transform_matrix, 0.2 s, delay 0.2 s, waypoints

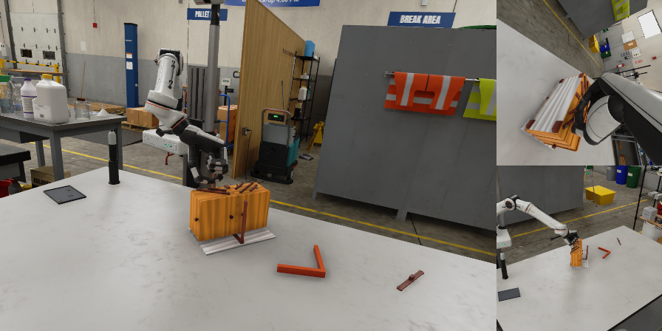R 477 646 166, 20 43 -88, -91 42 1, 0, tips 25 55 155, 26 76 157, 9 62 100, -14 58 90, -30 57 81. Base. Camera 1133 1188 503, -81 -51 -30, -55 83 10
matrix: -0.375 -0.906 0.195 0.477 -0.798 0.423 0.429 0.646 -0.471 0.006 -0.882 0.166; gripper: 0.000; thumb: 0.025 0.055 0.155; index: 0.026 0.076 0.157; middle: 0.009 0.062 0.100; ring: -0.014 0.058 0.090; little: -0.030 0.057 0.081
base: 0.000 0.000 0.000

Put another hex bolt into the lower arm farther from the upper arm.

matrix: -0.375 -0.906 0.197 0.480 -0.797 0.423 0.431 0.647 -0.474 0.004 -0.881 0.162; thumb: 0.025 0.057 0.154; index: 0.026 0.076 0.156; little: -0.030 0.056 0.081
base: 0.000 -0.001 0.000
